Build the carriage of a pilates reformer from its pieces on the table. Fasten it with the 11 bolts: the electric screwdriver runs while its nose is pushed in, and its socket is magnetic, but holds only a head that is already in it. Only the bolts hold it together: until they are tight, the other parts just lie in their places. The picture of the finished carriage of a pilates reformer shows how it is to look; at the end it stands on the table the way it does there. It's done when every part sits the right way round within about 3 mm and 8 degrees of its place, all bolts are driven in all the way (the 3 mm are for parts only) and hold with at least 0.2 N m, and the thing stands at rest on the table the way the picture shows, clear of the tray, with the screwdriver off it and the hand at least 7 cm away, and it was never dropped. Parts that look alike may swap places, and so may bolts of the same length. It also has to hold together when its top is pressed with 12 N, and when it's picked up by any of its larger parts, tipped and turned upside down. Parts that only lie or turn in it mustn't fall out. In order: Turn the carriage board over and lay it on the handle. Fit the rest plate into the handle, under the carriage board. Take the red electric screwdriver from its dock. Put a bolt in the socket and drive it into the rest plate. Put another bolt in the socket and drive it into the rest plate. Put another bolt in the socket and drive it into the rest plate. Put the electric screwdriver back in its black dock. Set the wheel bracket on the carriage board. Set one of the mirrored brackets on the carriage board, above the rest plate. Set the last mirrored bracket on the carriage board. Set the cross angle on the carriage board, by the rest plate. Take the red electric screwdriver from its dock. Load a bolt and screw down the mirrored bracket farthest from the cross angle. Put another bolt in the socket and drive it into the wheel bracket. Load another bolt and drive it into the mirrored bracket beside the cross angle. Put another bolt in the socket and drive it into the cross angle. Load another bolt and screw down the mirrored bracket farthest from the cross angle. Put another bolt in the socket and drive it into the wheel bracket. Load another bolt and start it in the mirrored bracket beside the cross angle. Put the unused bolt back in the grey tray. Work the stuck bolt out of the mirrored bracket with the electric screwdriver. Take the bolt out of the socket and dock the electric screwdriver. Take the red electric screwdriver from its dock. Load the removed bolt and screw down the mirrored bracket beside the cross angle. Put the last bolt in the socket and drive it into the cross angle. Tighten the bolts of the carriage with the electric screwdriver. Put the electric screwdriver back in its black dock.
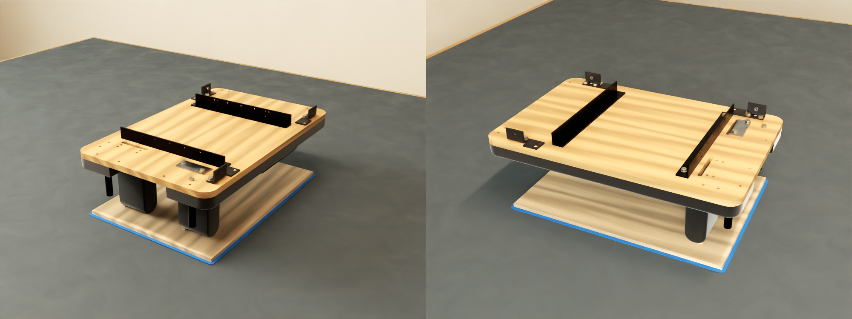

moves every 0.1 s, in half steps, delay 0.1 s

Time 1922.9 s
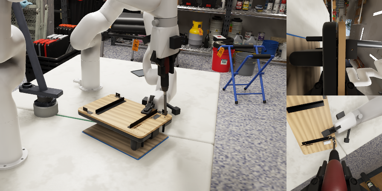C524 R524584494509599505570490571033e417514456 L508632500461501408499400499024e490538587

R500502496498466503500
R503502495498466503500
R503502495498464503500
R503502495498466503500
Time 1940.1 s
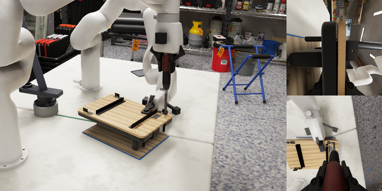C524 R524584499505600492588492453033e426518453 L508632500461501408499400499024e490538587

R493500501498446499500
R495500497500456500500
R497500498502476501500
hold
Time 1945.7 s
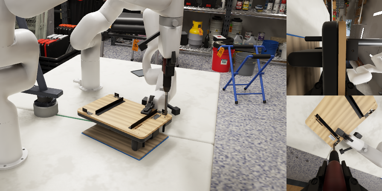C524 R525583493504600508481493598033e425518444 L508632499461501408500400499024e490538587

hold
hold
hold
hold
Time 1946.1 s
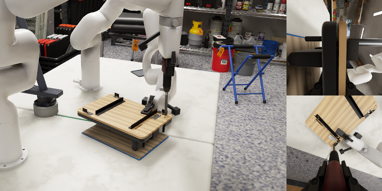C524 R525583493504600508481493598033e424517444 L508632499461501408500400499024e490538587

hold
hold
hold
hold
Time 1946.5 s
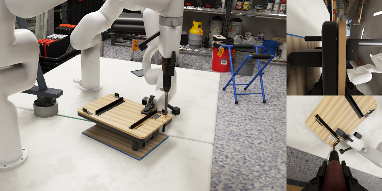C524 R525583493504600508481493598033e424518444 L508632499462501408500400499024e490538587

hold
hold
hold
hold
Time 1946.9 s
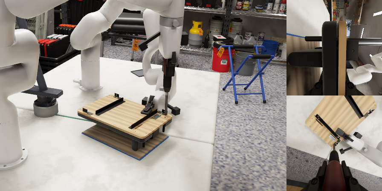C524 R525583493504600509481492598033e425518444 L508632499462501408500400499024e490538587

R499500502
R499500506497500501500
R500500509494500499500
R498500512494500499500
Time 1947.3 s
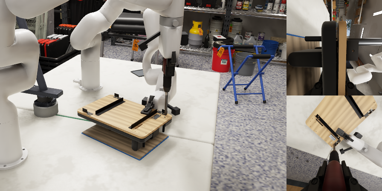C524 R525583493504600507482494598033e425518444 L508632499461502408499400498024e490538587

R497500514494500499515
R497500510496500500507
hold
hold
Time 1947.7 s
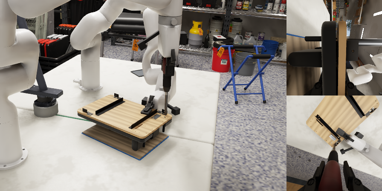C524 R525583495505600504482497598049e425518445 L508632499462501408500400499024e490538587

R499500502502520501500
R499504502503566502500
R498504503505602503500
R500506504504616505500
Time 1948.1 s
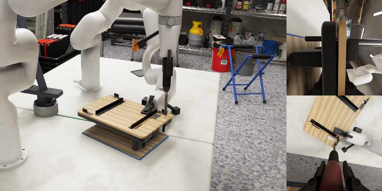C524 R525583495505600504523495597041e424517447 L508632499462502408500400499024e490538587

R502504501504618505500
R499502502507618504500
R500500500505618503500
R500502500505618503500
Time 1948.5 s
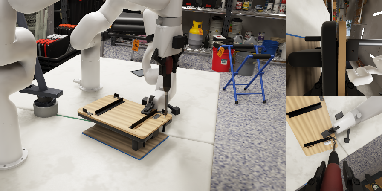C524 R525584495505600503589494545041e424517450 L508632500462501408499400499025e490538587

R501500498505618503500
R501498498505618503500
R502500501507616504500
R502500501507618504500
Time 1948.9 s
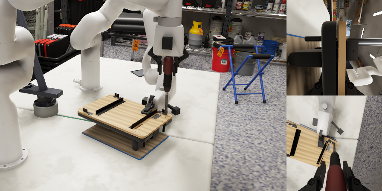C524 R524584494505600503592497461041e423516452 L508632500462501408499400499025e490538587

R501500498505620503500
R500500500504618505500
R501500503507618504500
R500502500507616504500
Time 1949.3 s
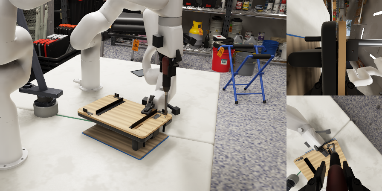C524 R524584494504600503529502404041e423516453 L508632500462501408499400499024e490538587

R499500502504616505500
R500500500504618505500
R499502502505616503500
R494500506503618502500
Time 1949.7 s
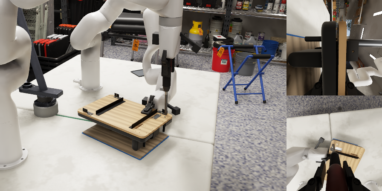C524 R524584494504600503447505415041e422516454 L508632500462501408500400499024e490538587

R494498510502596501460
R497500505500550500500
hold
hold
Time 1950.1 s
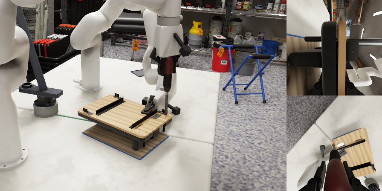C524 R523584496505600502416505447034e421516455 L508632500462501408500400499024e490538587

hold
hold
R499498502
hold
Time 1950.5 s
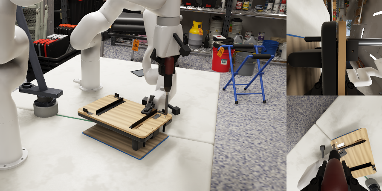C524 R523584496506600502416506447034e421516455 L508632500462502408500400498024e490538587

hold
hold
R500498500501490503500
R499498497502472501500
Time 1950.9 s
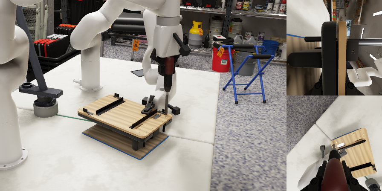C524 R523584496506600502419506442034e420516455 L508632500462501408499400499024e490538587

R500498496502456501500
R501496494502450501500
R504498493502450501500
R506498490502450501500
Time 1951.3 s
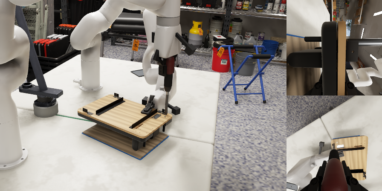C524 R523584495505600505444507417034e420516454 L508632500462501408500400499024e490538587

R506498490503450499500
R507498488501452498500e510504487
R509498489501450498500
R512498491502452501500
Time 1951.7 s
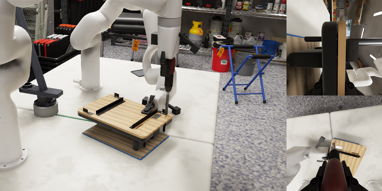C524 R523584494503600507473507404034e421516453 L508632499462502408500400498024e490538587

R514498492502452501500
R514498492502450501500
R511498493501450498500
R508498498501450498500
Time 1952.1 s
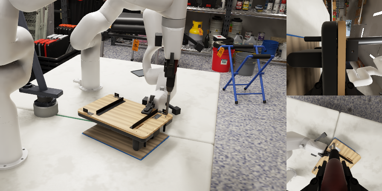C524 R525584493500600507510507401034e425517451 L508632499462501408500400499024e490538587

R509498496502452501500
R511498497502452501500
R509498496502462501500
R509498496502478501500
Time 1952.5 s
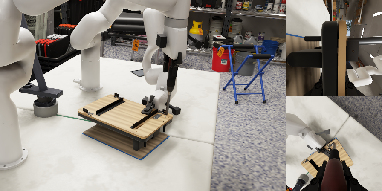C524 R526584493497600507542508410034e428519450 L508632499462501408500400499024e490538587

hold
R504498498
hold
hold
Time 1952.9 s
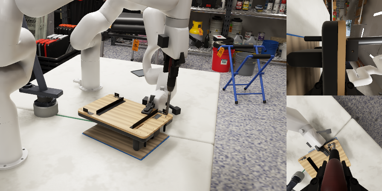C524 R526584493498600507545507411034e429519450 L508632499462502408500400498023e490538587

hold
R506498497502486501500
R509498500502466501500
R511498501502454501500
